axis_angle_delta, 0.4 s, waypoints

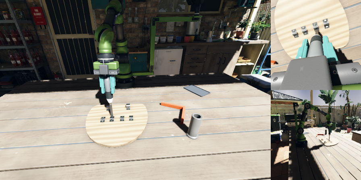R 417 -59 170, 16 -3 -99, -14 -99 1, 32. Camera 906 29 422, -88 5 -47, 7 100 -2

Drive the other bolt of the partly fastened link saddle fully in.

position: 0.0 0.0 -0.4; rotation: 0.08 -0.95 -0.30 0.2; gripper: 0.0
